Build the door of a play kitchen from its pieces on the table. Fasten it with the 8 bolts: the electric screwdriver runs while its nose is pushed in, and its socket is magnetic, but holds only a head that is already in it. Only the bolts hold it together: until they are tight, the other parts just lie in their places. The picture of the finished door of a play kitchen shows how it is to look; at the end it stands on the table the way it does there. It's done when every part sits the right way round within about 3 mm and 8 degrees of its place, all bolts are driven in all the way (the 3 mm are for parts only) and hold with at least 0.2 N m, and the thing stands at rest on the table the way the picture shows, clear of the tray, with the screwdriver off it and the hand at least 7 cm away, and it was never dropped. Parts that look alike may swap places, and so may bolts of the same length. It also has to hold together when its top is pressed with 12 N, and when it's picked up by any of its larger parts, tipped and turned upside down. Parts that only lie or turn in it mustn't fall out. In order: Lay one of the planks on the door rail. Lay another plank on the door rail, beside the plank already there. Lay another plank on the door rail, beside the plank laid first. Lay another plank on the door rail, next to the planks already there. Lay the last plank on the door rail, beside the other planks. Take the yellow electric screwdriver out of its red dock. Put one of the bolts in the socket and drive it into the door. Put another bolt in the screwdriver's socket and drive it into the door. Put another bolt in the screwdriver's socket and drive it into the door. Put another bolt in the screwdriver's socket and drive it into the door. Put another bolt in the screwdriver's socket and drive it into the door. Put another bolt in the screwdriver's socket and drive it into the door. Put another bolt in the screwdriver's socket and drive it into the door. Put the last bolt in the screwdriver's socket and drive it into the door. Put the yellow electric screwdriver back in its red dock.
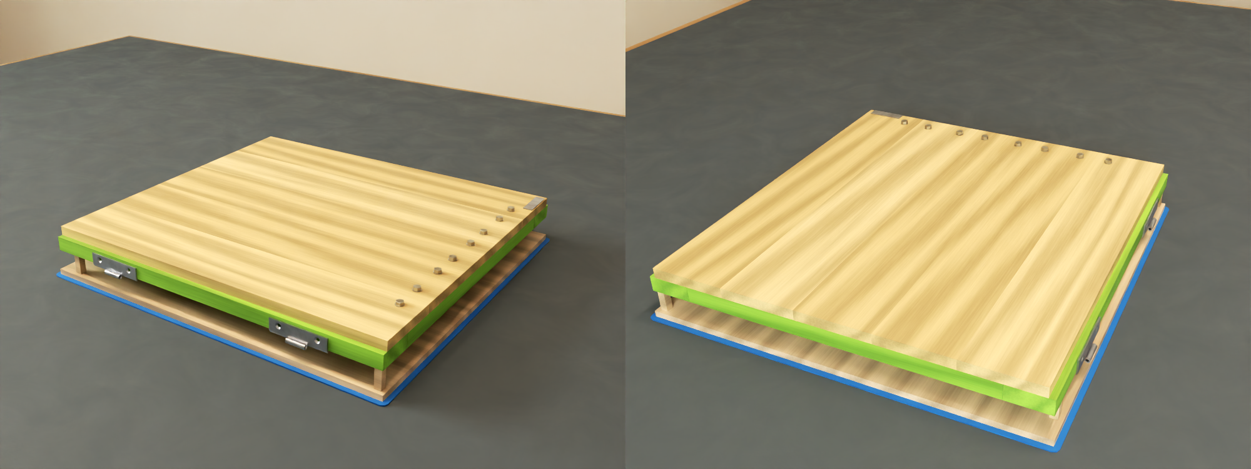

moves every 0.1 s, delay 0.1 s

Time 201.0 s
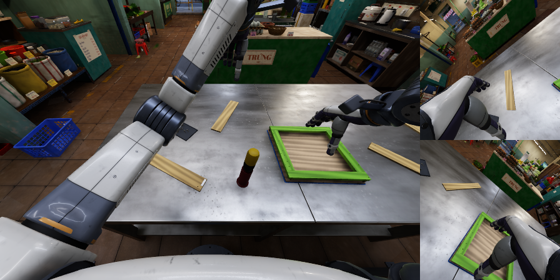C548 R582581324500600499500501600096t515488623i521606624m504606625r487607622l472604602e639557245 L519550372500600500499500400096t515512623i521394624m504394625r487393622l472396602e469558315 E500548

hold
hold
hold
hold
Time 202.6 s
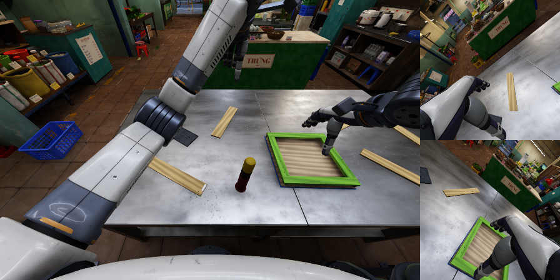C548 R581581325499600500500500600096t515488623i521606624m504606625r487607622l472604602e640557245 L520550372500600500499500400096t515512623i521394624m504394625r487393622l472396602e469559316 E500548

hold
R501499500
hold
hold
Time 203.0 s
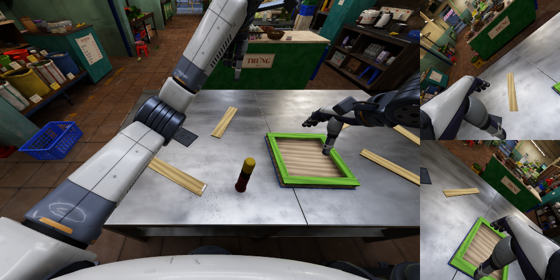C548 R581581324499600500500500600096t515488623i521606624m504606625r487607622l472604602e639557245 L520549372500600500499500400096t515512623i521394624m504394625r487393622l472396602e469558315 E500548

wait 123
Rm500498500
Ri498500500m500481499r500489501l500498501
Ri496500500m500456485r500458494l502476507
Ri495500500m502445462r502437467l506446496
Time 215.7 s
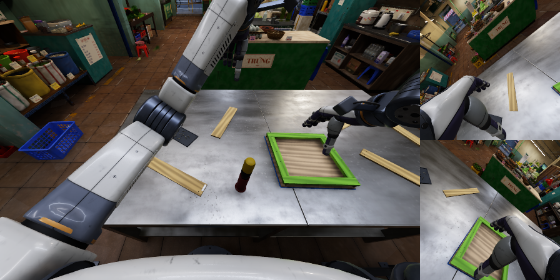C548 R581581324499600500500500600096t515488623i520606624m504593625r487599622l472602603e639557245 L520549372500600500499500400096t515512623i521394624m504394625r487393622l472396602e469558315 E500548

Rm502460456r503450448l507439468
Ri498500500l505462455
Rl501489465
Rm500499494l500500486
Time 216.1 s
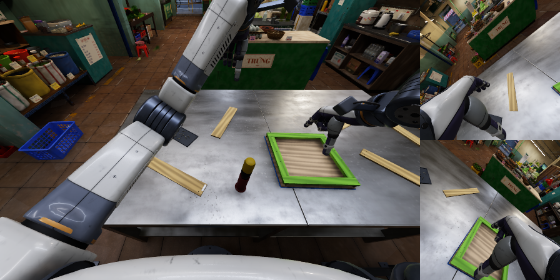C548 R581581324499600500500500600071t515488623i516605624m506544580r490540572l479537570e639557245 L520549372500600500499500400096t515512623i521394624m504394625r487393622l472396602e469558315 E500548

Rm500500495r500500495l501500495
Rl501501497
Rr500501497l500501497
Rl500501499
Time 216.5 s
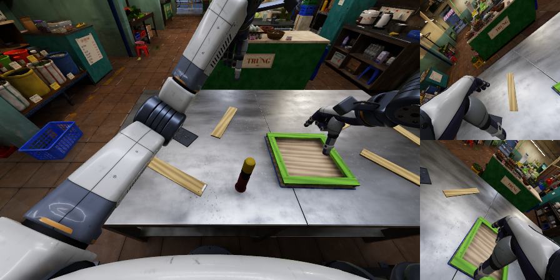C548 R581581324499600500500500600072t515488623i515606624m506544574r490540567l479538561e639557245 L520549372500600500499500400096t515512623i521394624m504394625r487393622l472396602e469558315 E500548

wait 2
R500501501t500507502i500494502 L497501498
R501505506501501502500t500512501i500489501 L485503493e474502507
R502510511501503504500t500511501i500488501e500500499 L471507488e447498512
R502514516501505505500t500510498i500489496 L458512483e430496512
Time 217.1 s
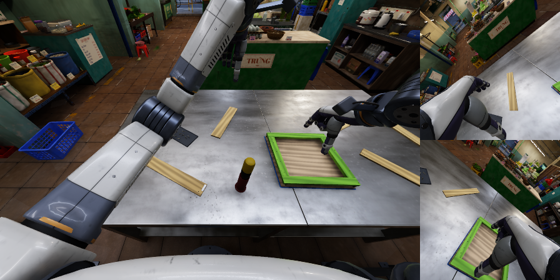C548 R581582326497600500501500600058t515497625i515596626m506544574r490540566l479539560e639557245 L516550370499600500499500400096t515512623i521394624m504394625r487393622l472396602e458558318 E500548

R503517520502506506500t500509494i500488488e500502501 L453515478e427498506
R504520521502506507500t500511487i500494492 L452517477e430500500
R506519522502506508500t500504494i500496492e499502502 L453514477e433497494
R505522522502506508500t500503494i500498496 L452516477e434496488
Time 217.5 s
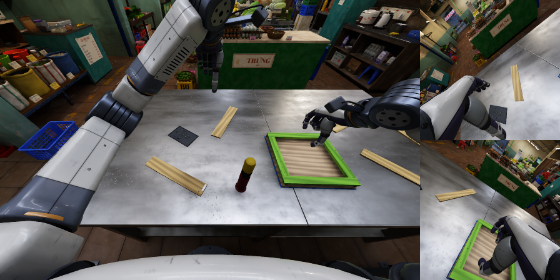C548 R583588334488599503509498600038t516510616i516584616m506544574r490540566l479539560e639559247 L497555361499600501499501400096t515512623i521394624m504394625r487393622l472396602e429556319 E500548

R505519523502506507500t500503498i500497498r500500499l500500499e498504504 L452513478e434490483
R504522522502506507500t500507497i500495499m500500498r500500498l500500498 L450517478e433489477
R505522523502506508500t500509498i501492499m501500497r500500497l500500497e497519508 L450517479e435487471
R506520524502506508500m501500497r500500497l501500497 L451514479e438483465
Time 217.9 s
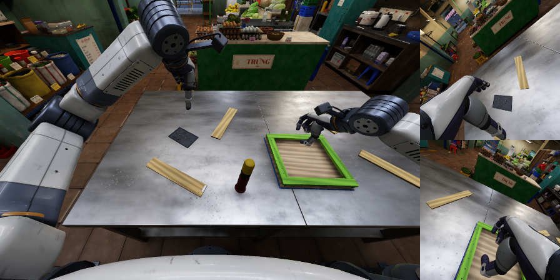C548 R584599343479598506517498599033t516514613i516580613m506544574r490540566l479539559e638565249 L480563353499600501499501400096t515512623i521394624m504394625r487393622l472396602e409556313 E500548

R505519522502506507500t499496499i499504500m500500502r500500502l500500502 L452512477e444489462
R504521521502507507500i499507500r500500502l500500502 L451513476
R505520521503507507500t500494499 L451514477
R505520522502506508500r500500501l500500501 L451515479
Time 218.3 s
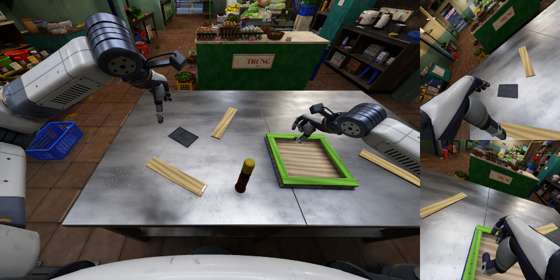C548 R586608354468594512527498596033t515514611i515580612m506544574r490540566l479539559e636572253 L457570343500600500499500400096t515512623i521394624m504394625r487393622l472396602e380554293 E500548

R504520522502506508500 L452515478
R505520522502506508500 L452514477
R505521522502506507500 L452514477
R505520522502506506500 L453514478
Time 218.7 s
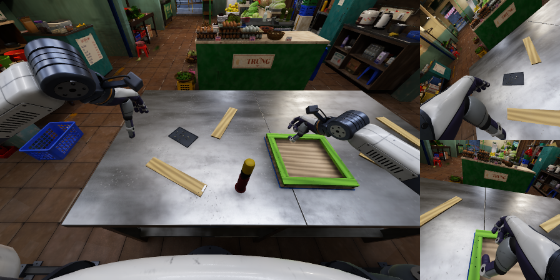C548 R587616363458589517536499593035t515513611i515581612m506544574r490540566l479539560e633579257 L436576333500600500499500400096t515512623i521394624m504394625r487393622l472396602e365557269 E500548

R504519520502506506500 L455514479
R503514516501505505500 L462512483
R502509511501503504500 L471508487
R501504506 L484504493
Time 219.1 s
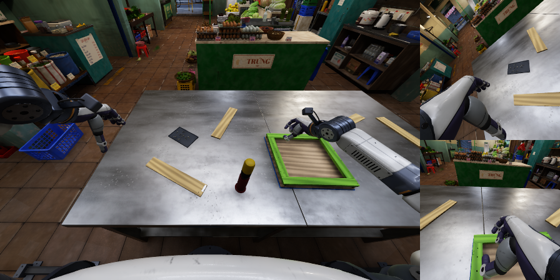C548 R589623371452585522542501591035t515513611i515581612m506544574r490540566l479539560e630585260 L419581325500600500499500400096t515512623i521394624m504394625r487393622l472396602e358554245 E500548

hold
L500501501
hold
hold
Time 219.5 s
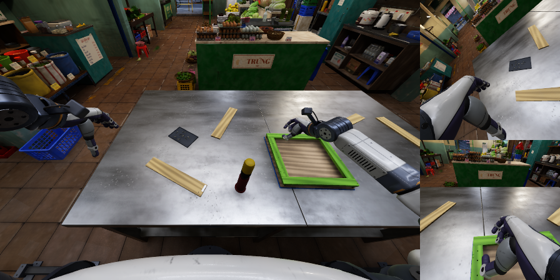C548 R589624372451584523543500590035t515513611i515581612m506544574r490540566l479539560e630585260 L416582324500600500499500400096t515512623i521394624m504394625r487393622l472396602e358553243 E500548

hold
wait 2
B500499499
B500493494
B500483485
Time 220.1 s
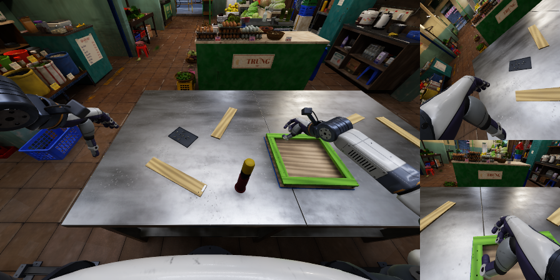C548 R589623372452585523543500590035t515513611i515581612m506544574r490540566l479539560e631585260 L417582324500600500499500400096t515512623i521394624m504394625r487393622l472396602e359553243 E500548

B500470475
B501459465
B502449457
B504443451
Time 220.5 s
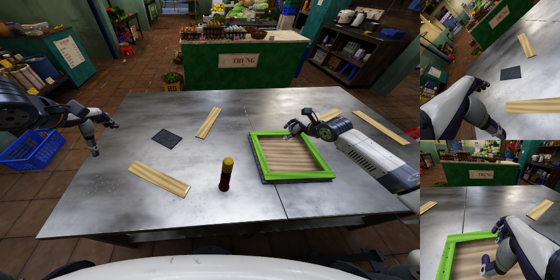C548 R589623372452585523543500590035t515513611i515581612m506544574r490540566l479539560e630585260 L417582324500600500499500400096t515512623i521394624m504394625r487393622l472396602e358553243 E500548

B506438447
B509436445
B512435444
B514438446
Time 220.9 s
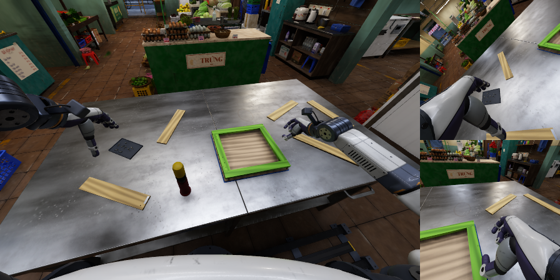C548 R589623372451584523543500590035t515513611i515581612m506544574r490540566l479539560e630585260 L416582324500600500499500400096t515512623i521394624m504394625r487393622l472396602e358553243 E500548

B516443449
B516450455
B515458462
B512468471
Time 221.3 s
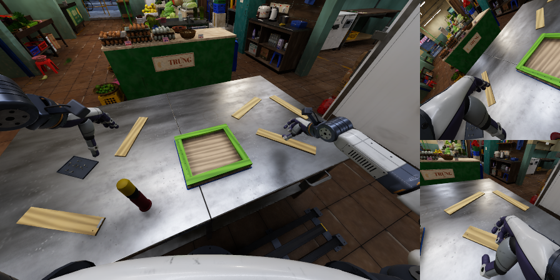C548 R588624372451584523543501590035t515513611i515581612m506544574r490540566l479539560e629585260 L416582324499600500499500400096t515512623i521394624m504394625r487393622l472396602e357553243 E500548

B509479479
B505490490
hold
hold
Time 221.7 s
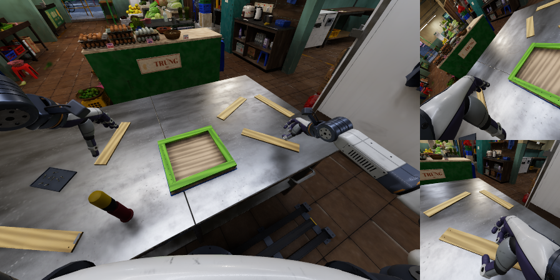C548 R588624372451584523543501590035t515513611i515581612m506544574r490540566l479539560e629585260 L416582324499600500499500400096t515512623i521394624m504394625r487393622l472396602e357553243 E500548

hold
hold
hold
hold
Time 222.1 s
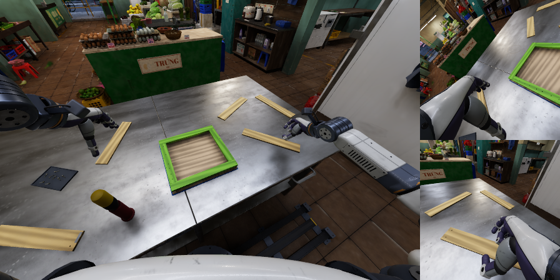C548 R589624372451584523543500590035t515513611i515581612m506544574r490540566l479539560e630585260 L416582324500600500499500400096t515512623i521394624m504394625r487393622l472396602e358553243 E500548

hold
hold
hold
hold
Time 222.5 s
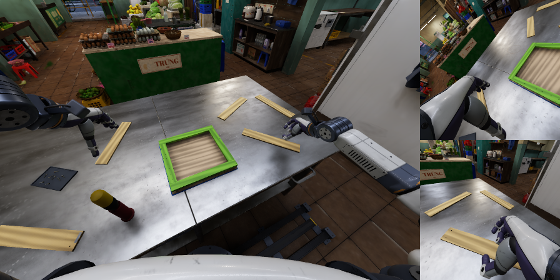C548 R589623372452584523543500590035t515513611i515581612m506544574r490540566l479539560e630585260 L417582324500600500499500400096t515512623i521394624m504394625r487393622l472396602e358553243 E500548

hold
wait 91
R500501501
R502509508499497497500
R503517516498493494500
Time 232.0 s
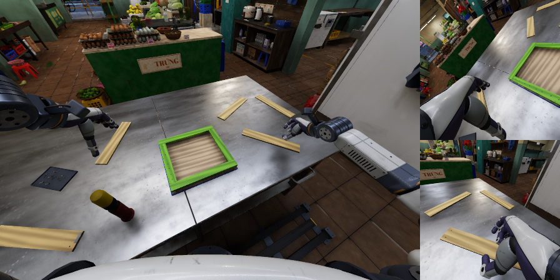C548 R589624373452585522542500591035t515513611i515581612m506544574r490540566l479539560e629586261 L417582324500600500499500400096t515512623i521394624m504394625r487393622l472396602e358553243 E500548

R503523524496491491500
R503524529496489489500
R503517531497489488500
R504508530497489489500
